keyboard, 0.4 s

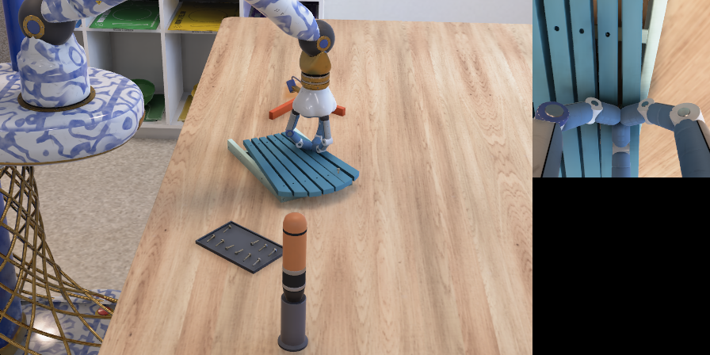R 101 869 1708, 0 100 0, 100 0 2, 0, tips 0 -9 133, 6 3 133, -8 4 133. Base. Camera 903, 0 48 88, 100 0 0

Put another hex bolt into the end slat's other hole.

> a1 r11 thumb 0 4 -2 index -2 -2 -4 middle 5 -3 -3
